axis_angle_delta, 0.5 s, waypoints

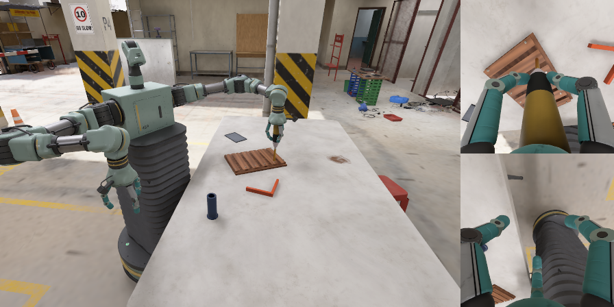R 411 -339 169, -1 0 -100, -100 7 1, 96, tips 0 -56 147, 48 28 147, -49 28 147. L 551 450 169, 3 1 -100, 80 -60 2, 30, tips 0 25 145, 17 -11 146, -21 -12 146. Base. Camera 1095 -630 702, -55 69 -47, 78 62 0

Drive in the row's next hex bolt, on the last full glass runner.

right position: 0.0 0.0 0.0; rotation: 0.98 -0.21 0.06 0.3; gripper: 9.6; thumb: 0.0 0.0 0.0; index: 0.0 0.0 0.0; middle: 0.0 0.0 0.0
left position: 0.0 0.0 -0.1; gripper: 1.5; thumb: 0.0 -3.2 -1.9; index: -3.7 2.2 -3.1; middle: 3.8 2.4 -3.1
base: 0.0 0.0 0.0
